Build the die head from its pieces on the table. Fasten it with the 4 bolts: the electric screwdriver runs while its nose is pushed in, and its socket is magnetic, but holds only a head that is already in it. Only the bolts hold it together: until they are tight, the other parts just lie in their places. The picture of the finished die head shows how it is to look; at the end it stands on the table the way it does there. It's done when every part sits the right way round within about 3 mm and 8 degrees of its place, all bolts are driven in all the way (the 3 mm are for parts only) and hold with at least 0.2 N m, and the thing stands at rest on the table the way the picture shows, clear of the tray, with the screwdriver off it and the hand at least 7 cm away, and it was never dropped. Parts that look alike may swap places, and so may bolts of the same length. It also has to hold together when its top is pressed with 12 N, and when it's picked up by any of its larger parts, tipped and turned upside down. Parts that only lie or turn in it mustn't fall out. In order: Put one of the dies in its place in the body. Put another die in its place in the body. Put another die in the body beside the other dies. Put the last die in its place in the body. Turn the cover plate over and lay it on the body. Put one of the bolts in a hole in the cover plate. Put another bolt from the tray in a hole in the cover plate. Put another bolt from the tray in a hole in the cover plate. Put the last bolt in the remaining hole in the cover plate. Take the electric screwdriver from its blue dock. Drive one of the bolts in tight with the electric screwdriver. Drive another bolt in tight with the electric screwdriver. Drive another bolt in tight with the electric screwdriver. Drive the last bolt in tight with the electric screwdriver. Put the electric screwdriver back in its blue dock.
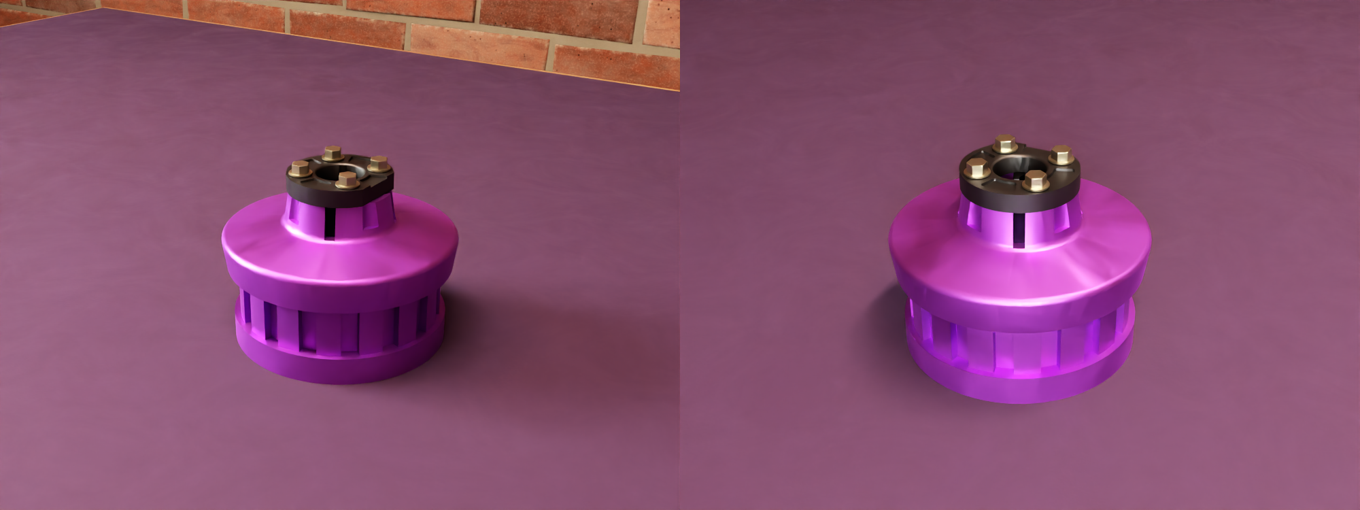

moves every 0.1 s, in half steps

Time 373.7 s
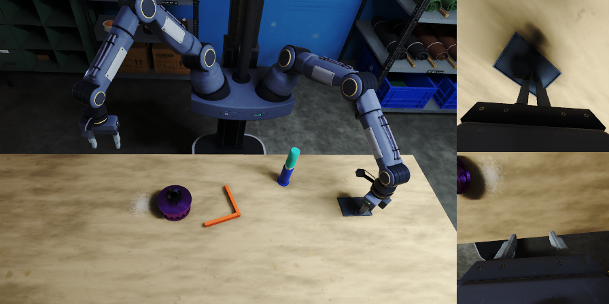C551 R409711422500600500400500495068e439616485 L647745387502600501577498563014e622653453

L494498501
L493500503
L493500505
hold
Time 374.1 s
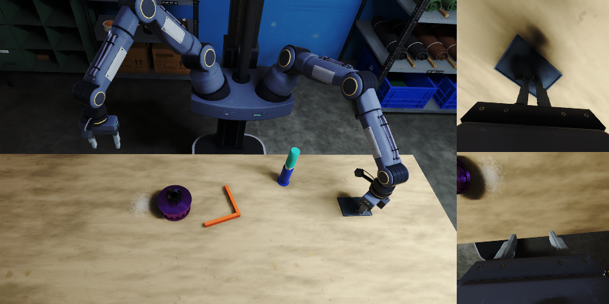C551 R409711422500600500400500495068e439616485 L646745387501600500578499563014e622652454

L497498504
L497498504
hold
hold
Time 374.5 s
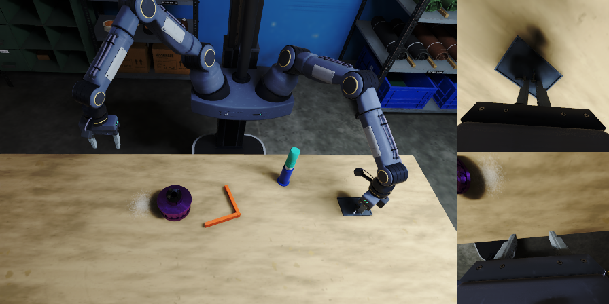C551 R409711422500600500400500495068e439616485 L645745387501600500578499563014e622652454

hold
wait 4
L502498502500500500486
hold
hold
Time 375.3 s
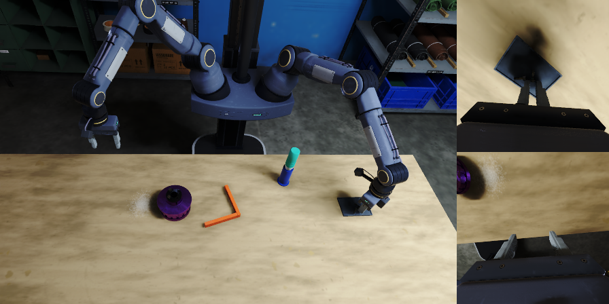C551 R409711422500600500400500495068e439616485 L646745387501600500578499563007e622652454

L500500502
hold
hold
hold
hold
hold
hold
L500500502
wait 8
L500498502
L502488502
L500474502
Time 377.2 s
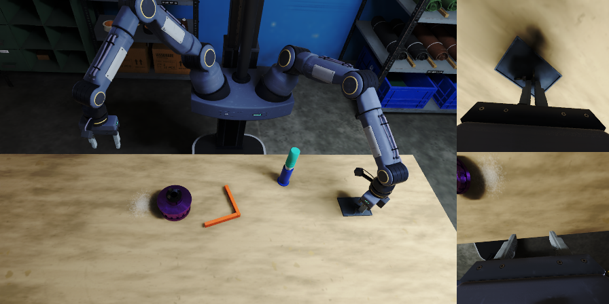C551 R409711422500600500400500495068e439616485 L645745388501600500578499563007e622651454

L498454500500498502500
L488440498499492504500
L474430498499480508500e483464507
L454428499498466510500
